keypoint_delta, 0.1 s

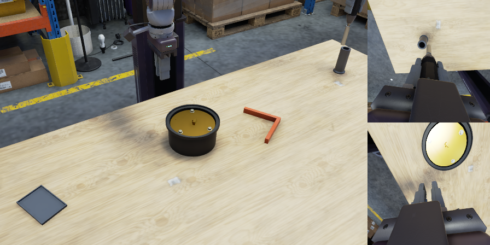R -61 526 904, -1 100 1, 46 2 -89, 16. L 633 482 1302, 0 100 -1, -96 0 -30, 34. Base. Camera 1517, 0 62 79, 100 0 0

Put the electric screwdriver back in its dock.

R500500500500500500500500500 L518500517511499503492499497 B500500500
